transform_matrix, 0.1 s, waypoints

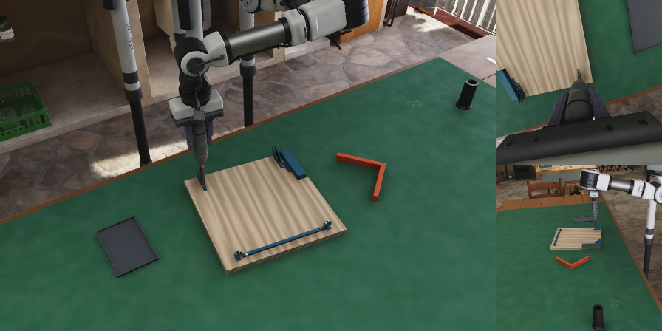R 310 -458 163, 0 0 -100, -64 -77 0, 35. Base. Camera 825 -1199 896, -34 66 -67, 89 46 0
matrix: 0.771 -0.636 0.004 0.310 -0.636 -0.771 0.001 -0.458 0.002 -0.003 -1.000 0.163; gripper: 0.035
base: 0.000 0.000 0.000

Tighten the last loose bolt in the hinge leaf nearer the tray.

matrix: 0.771 -0.636 0.004 0.310 -0.636 -0.771 0.000 -0.458 0.003 -0.002 -1.000 0.160; gripper: 0.000
base: 0.000 0.001 0.000
